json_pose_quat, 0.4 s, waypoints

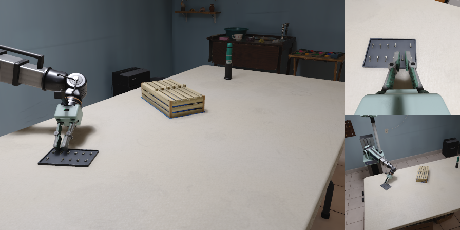R 624 145 29, 43 -70 -57, -85 -53 0, 12. Base. Camera 1403 -390 449, -53 77 -35, 82 57 -1
{"arm": {"position": [0.624, 0.145, 0.029], "rotation": [0.227, 0.774, -0.431, 0.404], "gripper": 0.012}, "base": [0.000, 0.000, 0.000]}

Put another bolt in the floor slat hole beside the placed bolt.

{"arm": {"position": [0.623, 0.145, 0.023], "rotation": [0.227, 0.774, -0.432, 0.404]}}
